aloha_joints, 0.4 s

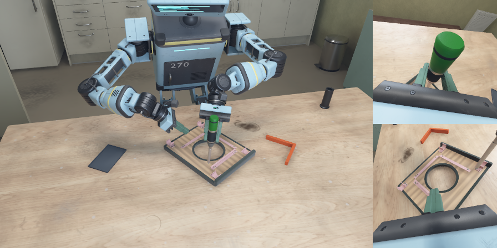R joints 92 45 -63 103 98 -61 142, 527 -100 111, 7 72 -69, 100 -9 0, 0. L joints 119 14 -88 83 -135 57 -117, 696 -35 198, 74 -31 -60, -35 -94 6, 31. Torso joints 354. Base. Camera 1480 -264 876, -79 14 -60, 18 98 -1
[2.077, 0.249, -1.531, 1.452, -2.360, 1.001, -2.043, 0.28, 1.597, 0.790, -1.095, 1.800, 1.717, -1.070, 2.476, 0.00, 0.354, 0.000, 0.000, 0.000]

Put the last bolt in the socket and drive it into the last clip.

[2.029, 0.250, -1.568, 1.405, -2.452, 0.862, -2.106, 0.00, 1.597, 0.791, -1.095, 1.802, 1.717, -1.070, 2.477, 0.00, 0.354, 0.000, 0.000, 0.000]
